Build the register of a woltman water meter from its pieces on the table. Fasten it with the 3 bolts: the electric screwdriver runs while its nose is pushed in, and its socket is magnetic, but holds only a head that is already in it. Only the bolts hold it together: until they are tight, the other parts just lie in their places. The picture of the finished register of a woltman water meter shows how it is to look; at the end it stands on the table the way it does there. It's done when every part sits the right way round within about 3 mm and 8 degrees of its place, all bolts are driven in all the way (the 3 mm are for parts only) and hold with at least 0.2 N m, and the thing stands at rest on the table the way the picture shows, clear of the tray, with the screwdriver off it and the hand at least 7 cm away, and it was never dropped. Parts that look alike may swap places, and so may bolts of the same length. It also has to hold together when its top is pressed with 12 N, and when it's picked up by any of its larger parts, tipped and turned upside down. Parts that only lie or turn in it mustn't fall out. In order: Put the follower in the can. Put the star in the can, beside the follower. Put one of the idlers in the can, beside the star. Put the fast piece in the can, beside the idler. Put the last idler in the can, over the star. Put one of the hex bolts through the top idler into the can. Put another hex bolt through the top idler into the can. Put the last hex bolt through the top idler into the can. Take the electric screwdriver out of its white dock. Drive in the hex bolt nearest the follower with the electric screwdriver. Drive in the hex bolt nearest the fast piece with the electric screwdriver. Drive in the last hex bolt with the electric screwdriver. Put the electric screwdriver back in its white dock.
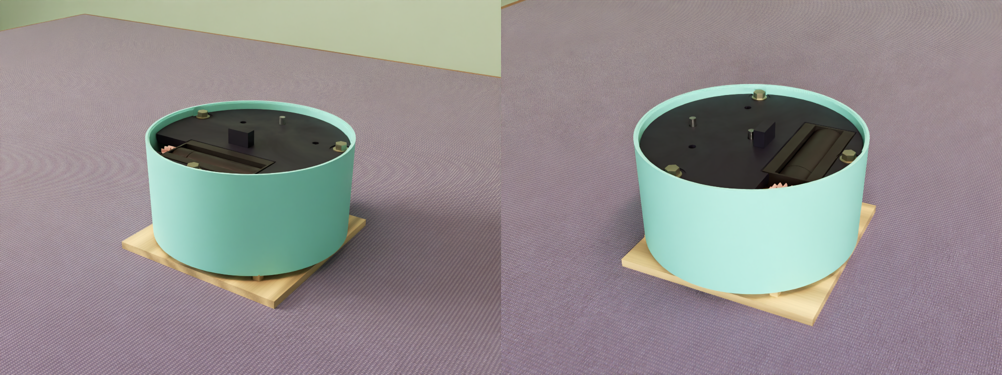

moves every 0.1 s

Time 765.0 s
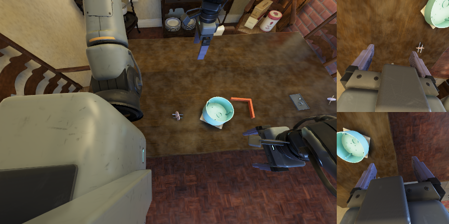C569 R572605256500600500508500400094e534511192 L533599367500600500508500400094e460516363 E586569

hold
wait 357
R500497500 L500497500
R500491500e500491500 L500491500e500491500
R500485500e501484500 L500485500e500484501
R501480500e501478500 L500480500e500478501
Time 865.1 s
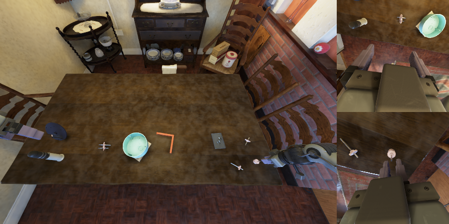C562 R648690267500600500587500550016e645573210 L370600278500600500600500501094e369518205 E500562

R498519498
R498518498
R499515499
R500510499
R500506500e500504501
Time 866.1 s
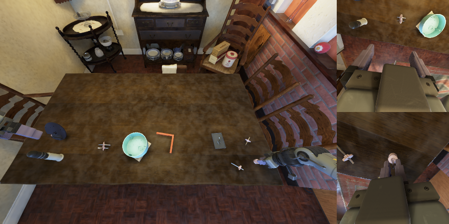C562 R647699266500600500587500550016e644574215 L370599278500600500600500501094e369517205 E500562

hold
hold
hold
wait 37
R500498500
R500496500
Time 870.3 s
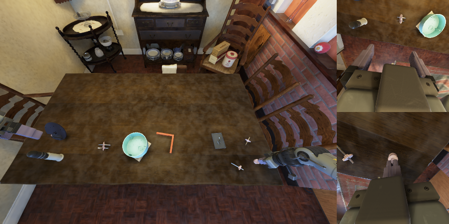C562 R647698266500600500587500550003e644574215 L370599278500600500600500501094e369517205 E500562

R500491500
R499485500
R499478500
R500473500
R501471500
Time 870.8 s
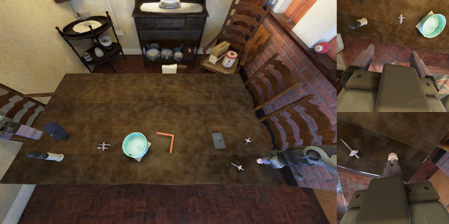C562 R647690266500600501587500550003e645573207 L370599278500600500600500501094e369517205 E500562

R501473500
R500478500e500496492
R500483501
R500489501
hold
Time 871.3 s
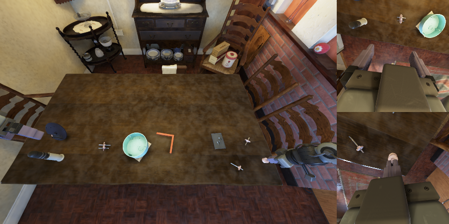C562 R648678266500600500587500550003e645573202 L370601278500600500600500501094e369518205 E500562

hold
hold
hold
hold
B500505500
B499517500
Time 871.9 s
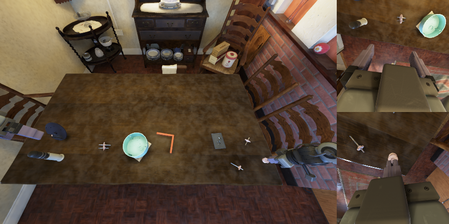C562 R648678266500600500587500550003e646573202 L370601278500600500600500501094e370518205 E500562

B498530500
B497542500
B496552500
B496558500
B496560500
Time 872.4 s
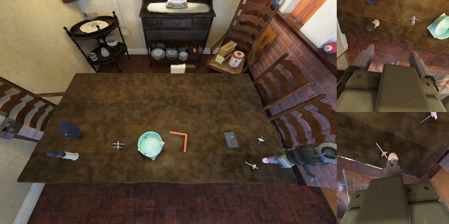C562 R647678266500600500587500550003e648573202 L370600278500600500600500501094e372518205 E500562

B496558500
B497554500
B497548500
B498538500
B498525500
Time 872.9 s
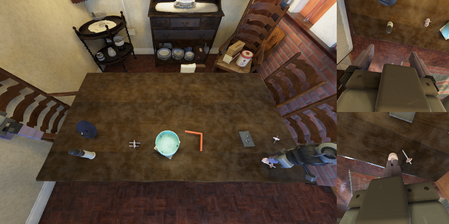C562 R647679266500600500587500550003e647573202 L370600278500600500600500501094e370518205 E500562

B499512500
hold
hold
hold
hold
hold
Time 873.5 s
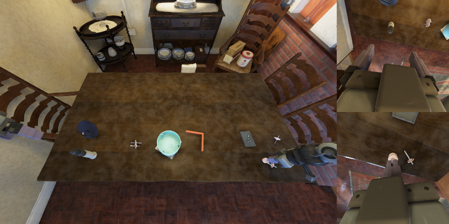C562 R647678266500600500587500550003e645573202 L370600278500600500600500501094e369518205 E500562

hold
hold
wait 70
L504504500500500499500e502498500
L509509500500500498500e504495501
L516516500500500497500
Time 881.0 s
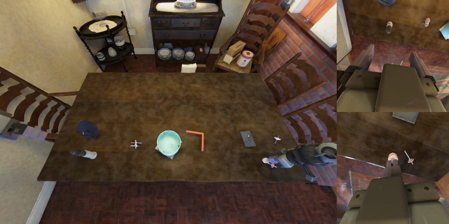C562 R647678266500600500587500550003e645573201 L373603278502600500600498501094e370517205 E500562

L523522499500500495500
L531529498500500493500
L536534499500500493500e486521506
L539536499500500492500
L539535499500500492500
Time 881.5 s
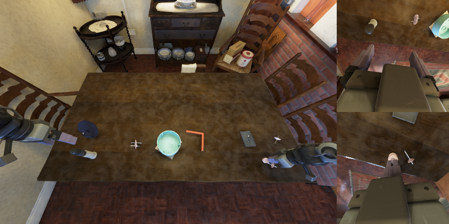C562 R647678266500600500587500550003e645573201 L392621277515599499599485501094e363527208 E500562

L539536499501500492500
L539537499501500491500
L539537499500500491500
L540537499500500492500e495522521
L539536499500500492500
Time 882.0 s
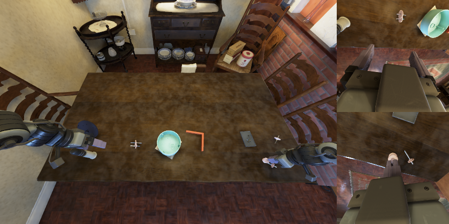C562 R647678266500600500587500550003e645573201 L414641277530595500595470501094e358541218 E500562

L537536499500500492500
L534533499501500492500
L530527499501500493500
L523520499501500495500
L516514500500500497500
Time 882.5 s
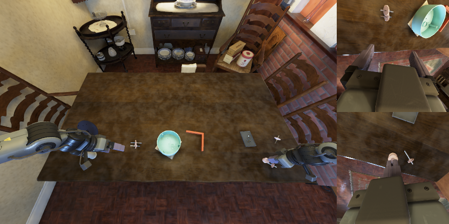C562 R647678266500600500587500550003e645573201 L430657276541591500591459501094e359548231 E500562

L509508500500500498500
hold
hold
hold
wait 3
L499500501
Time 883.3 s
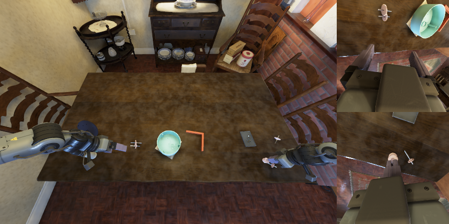C562 R647678266500600500587500550003e645573201 L431658276542591500591458501094e360548234 E500562

L497500501
L495499500500499501500e499497497
L493499500501498501500
L492499501501498501500e499497494
L491499501500497501500
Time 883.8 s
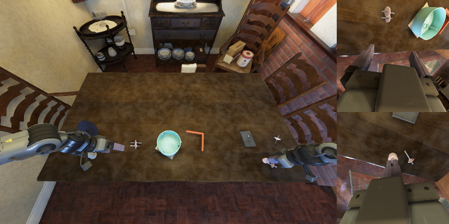C562 R647678266500600500587500550003e645573201 L428657277541591502591459503094e359547231 E500562

L490498501500497501500e498497493
L489498500501497501500
L488498501501497501500e497498490
L487499500500496501500
L487498500501496501500e498498488
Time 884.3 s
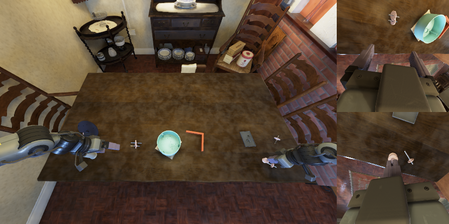C562 R647679266500600500587500550003e645573202 L421657277539592506591461509094e358547226 E500562

L487498499501496501500
L487498500500495501500
L488498499500495500500
L489499498501496500500e496504485
L491500498501496500500e496506485
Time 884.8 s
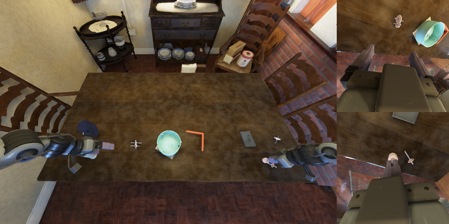C562 R647678266500600500587500550003e645573201 L415656276538592510591461516094e356548218 E500562

L492500498500495499500e496507486
L493500498500495499500e496507486
L496500498501496499500e497509487
L498502497500497498500e497511487
L500502497500497497500e497512488
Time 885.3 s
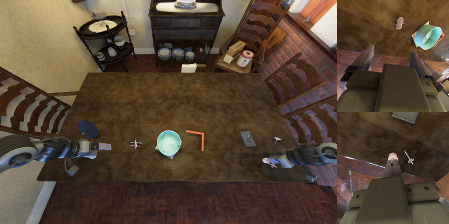C562 R647678266500600500587500550003e645573201 L412656275540591513588458523094e354552210 E500562

L502502498500497497500e497513490
L504502499500498497500e497513492
L506503499500499497500e498514493
Re500500500 L508503499500499497500e498515495
L510503499500499497500e498515497
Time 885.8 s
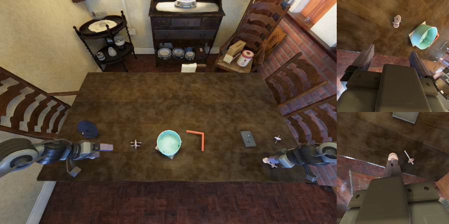C562 R647678266500600500587500550003e645573201 L415657274544588515585453526094e353559206 E500562

L512502501500500497500
L512503500500501497500e499515501
L512503499500502497500
L514501501500503497500
L514501501499503498500
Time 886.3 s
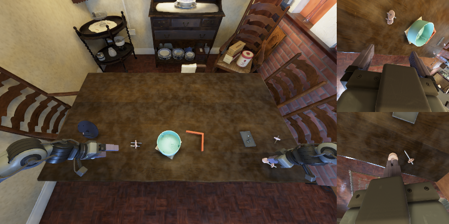C562 R647679266500600500587500550003e645573202 L423659274550586513582448523094e352567207 E500562

L514501501500503498500
L514501501500503498500
L513501501500504499500
L511500502500504500500
L510500501500504500500e501505510
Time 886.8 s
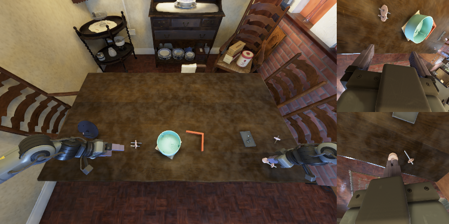C562 R647679266500600500587500550003e645573202 L430660275553585509583447517094e352573211 E500562

Re500502499 L509500501500505500500
L508500501500505501500e501501512
Re500505497 L507500499499504502500
L505499502500504502500e501495513
Re500505498 L504502498500504502500
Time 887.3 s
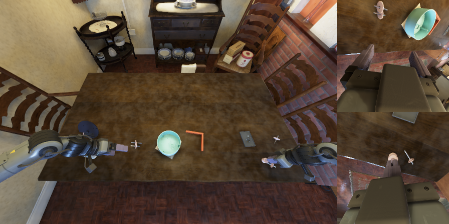C562 R647680266500600500587500550003e645574202 L433660275551586505585449510094e353576217 E500562

L502498502501504502500e501492511
Re500505498 L501501499499504502500
L500497504501503503500e501491510
Re500505498 L499500499500503503500
L499498502501503503500e501490508
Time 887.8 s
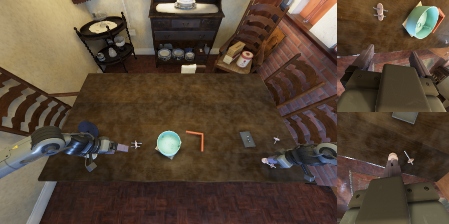C562 R647680266500600500587500550003e645573202 L433660276547588502588453504094e354572222 E500562

Re500505498 L498501499499502503500
L497498503500502502500e501491506
Re500505497 L497500499500502502500
L498498502501501502500e501491505
Re500505498 L498501499500501502500
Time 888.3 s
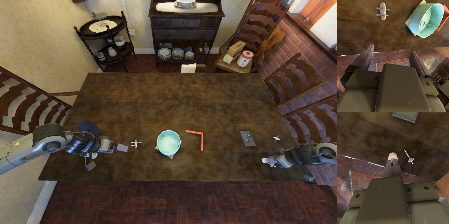C562 R647680266500600500587500550003e645574202 L432660276543590501590457502094e355571225 E500562

L498498502e501492504
Re500506497 L498501498499501501500
L499499502e501494503
Re500505498
Le500496501
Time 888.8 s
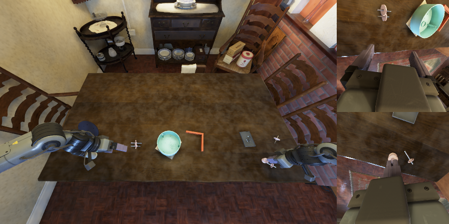C562 R647679266500600500587500550003e645573202 L431659276542591500591458501094e355568226 E500562

hold
hold
hold
hold
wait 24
R498500500 L501500500501501499500
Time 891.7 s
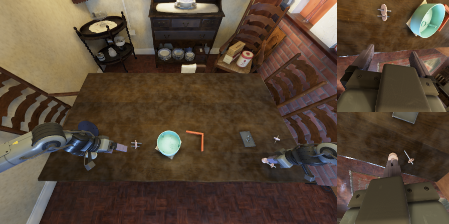C562 R647679266500600500587500550003e645573202 L432659276542591500591458500094e355568226 E500562

R492499501500498501500 L505502500504503497500
R483498502499495502500 L510505500507506494500
R473496502499491503500 L517507499512511489500
R464494503498489504500 L523509500517514485500
R456494503498487505500 L528511499523516483500
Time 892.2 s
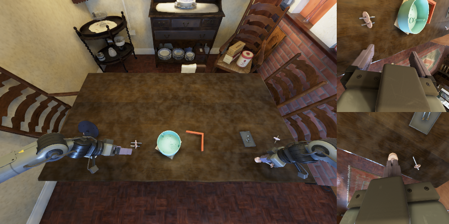C562 R633677267495600498578505562003e645573204 L441663276560580509578444473094e354571222 E500562

R450494505499484506500 L531511500527518481500
R447494503499484507500 L532510499530517481500
R447493505499484507500 L531510499532514481500
R448493505499484507500 L531510498533512482500
R448493505499484508500 L530510499535510483500
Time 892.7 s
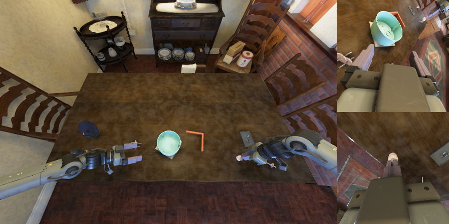C562 R604674270484598493554515583003e645572215 L458669276587543525545455423094e356579226 E500562

R448493505500484508500 L530510499536507484500
R447493505501485507500 L529510498534504486500
R447493506501485507500 L525508497530502488500e522547514
R447493507501484508500 L520507498526501490500e519545502
R447492505501484509500e488497535 L514506498519500492500
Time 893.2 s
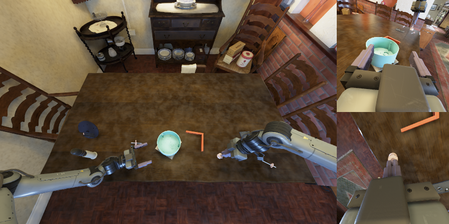C562 R574670273473596488524519595003e640571232 L472674275594505533533497406094e366602237 E500562

R446492504502485509500 L509504498512499495500e511523498
R446492506503486508500
R447493504502486508500e482500535
R448492505503485509500 L500499501500500500500
R450491504503485509500
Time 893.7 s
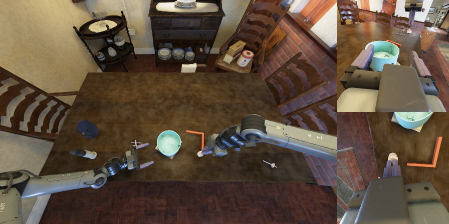C562 R545664275463591483493516599003e631569252 L473672275594500534534503406094e368607236 E500562

R449491504504486509500
R448493505504486509500
R447494504504486509500e471503531
R446493504505486509500
R447493505505486510500
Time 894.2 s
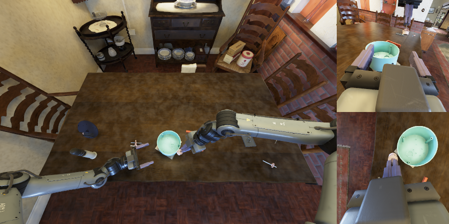C562 R515660277453586478464504593003e615572269 L473673275594500534534503406094e368607236 E500562

R449494505505487510500
R449493504506487510500e467504522
R451492503506488509500
R456492504505490508500
R465495504504491507500
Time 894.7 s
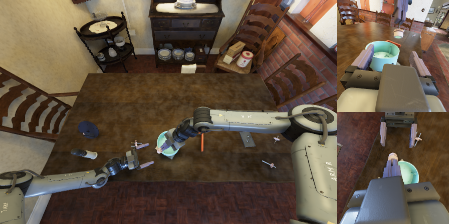C562 R489658279445579474445488582003e598576280 L473675275594500534534503406094e369608236 E500562

R475496503503494505500
R484496502502496504500
R492498501
hold
hold
hold
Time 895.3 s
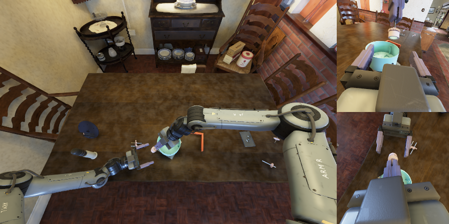C562 R483657280443577473441484579003e592578283 L473675275594500534534503406094e369608236 E500562

hold
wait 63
R501500499501499500500
R504500498503496500500
R507499497507492500500
R511499495511486500500e502486501
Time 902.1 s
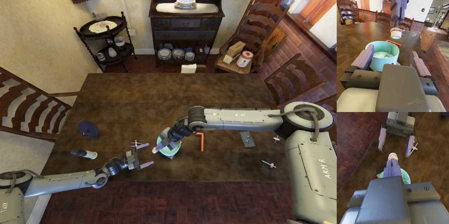C562 R485657279445579474434477572003e593576282 L473674275594500534534503406094e369608236 E500562

R515500492515480500500 Le499501500
R520499489519475500500
R523497490522471500500
R525499487521468499500
R524498487520467499500
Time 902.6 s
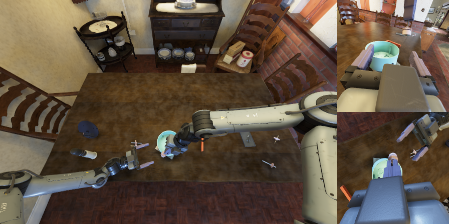C562 R497656272458588480410460516003e595564282 L473674275594500534534503406094e369608236 E500562

R524499489519466498500
R523501491518466498500 L500500500
R517504498517465497500e490482502
R512507505516464497500
R506511512514464496500
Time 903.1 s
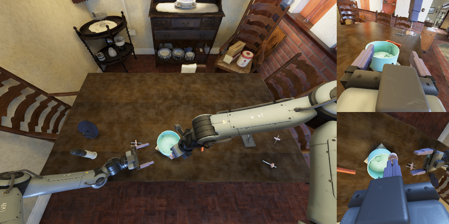C562 R507658271473596487422471444003e591554282 L473674275594500534534503406094e369607236 E500562

R502515517513464495500e469491509
R499517521512464495500
R497517523511463495500
R497518523510463494500e462495507
R497518523509464494500
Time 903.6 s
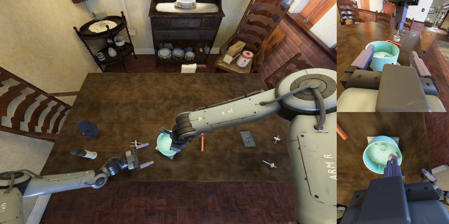C562 R506668283490599495477493403003e572551287 L473674275594500534534503406094e369608236 E500562

R498515521507467494500
R499512517505472495500
R499508512503480496500e484503502
R499505508502487497500e494508502
R499503504
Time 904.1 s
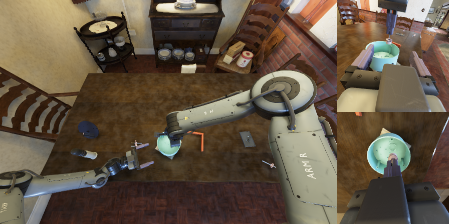C562 R505673291499600500517500402003e561553288 L473674275594500534534503406094e369608236 E500562

R500501501501498499500
R500499500
R500500500500500500500
hold
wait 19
R500501500
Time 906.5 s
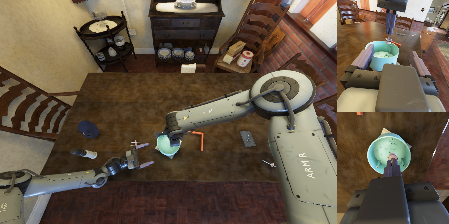C562 R505673291499600501518501402003e560553288 L473674275594500534534503406094e369608236 E500562

R500505499
R500511499
R500519499500501501500
R500524498e503525503
R500525499e506531503
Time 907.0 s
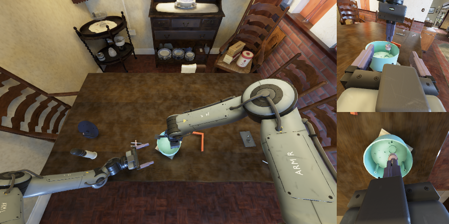C562 R505683290499600500517501401003e560560289 L473674275594500534534503406094e369608236 E500562

R500524500e507531502
R500522500e506529500
R500519499e507526499 Le500501500
R500512500e506519499
R500509501
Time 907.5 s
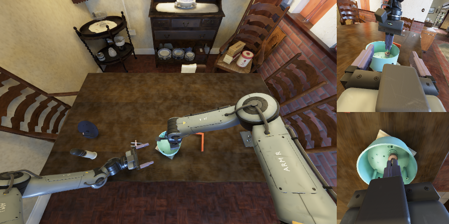C562 R505691290499600501517501401003e563574289 L473673275594500534534503406094e369607236 E500562

hold
R500500500
hold
hold
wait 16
R500502501
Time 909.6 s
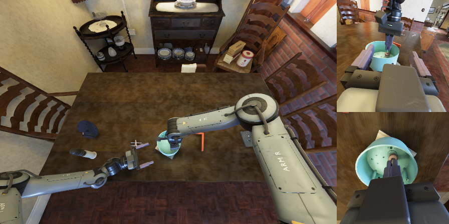C562 R505692290499600501517501401003e563575289 L473673275594500534534503406094e368607236 E500562

R500503501
R500503501500500499500
R500503501
R500503500
R500502500
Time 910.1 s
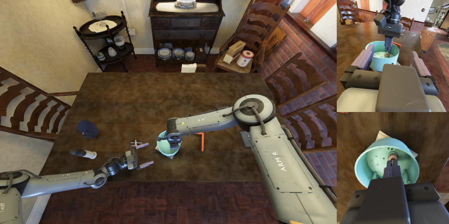C562 R506694290500600501517501401003e562576289 L473673275594500534534503406094e368607236 E500562

R500502500
R500502501
R500502501
R500502500
R500502500
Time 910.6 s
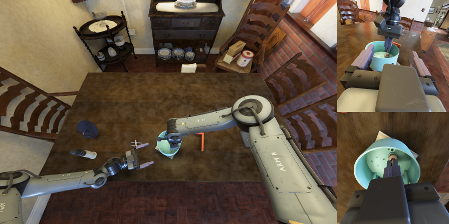C562 R506695291500600501517501401003e562577289 L473673275594500534534503406094e368607236 E500562

Re503506499
hold
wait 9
R500501500500500500514
R500501500500500500507
hold
